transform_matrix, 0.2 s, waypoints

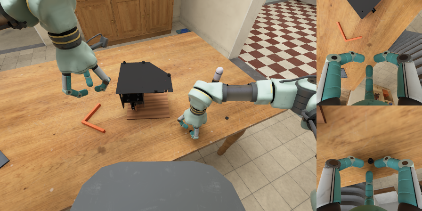R 449 -155 25, 0 -1 -100, -45 -89 0, 28, tips 0 -22 133, 19 11 133, -19 11 133. L 429 198 303, 0 0 -100, -13 -99 1, 24, tips 0 20 132, 17 -10 133, -18 -10 132. Base. Camera 103 0 623, 63 -1 -77, -1 -100 0
right matrix: 0.893 -0.449 0.004 0.449 -0.449 -0.893 -0.006 -0.155 0.006 0.003 -1.000 0.025; gripper: 0.028; thumb: 0.000 -0.022 0.133; index: 0.019 0.011 0.133; middle: -0.019 0.011 0.133
left matrix: 0.992 -0.128 -0.005 0.429 -0.128 -0.992 -0.004 0.198 -0.004 0.005 -1.000 0.303; gripper: 0.024; thumb: 0.000 0.020 0.132; index: 0.017 -0.010 0.133; middle: -0.018 -0.010 0.132
base: 0.000 0.000 0.000

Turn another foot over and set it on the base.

right matrix: 0.893 -0.450 0.005 0.449 -0.450 -0.893 -0.006 -0.156 0.007 0.003 -1.000 0.018; index: 0.018 0.011 0.133
left matrix: 0.992 -0.128 -0.005 0.429 -0.128 -0.992 -0.004 0.198 -0.005 0.004 -1.000 0.303; index: 0.017 -0.010 0.132
base: 0.000 0.000 -0.001
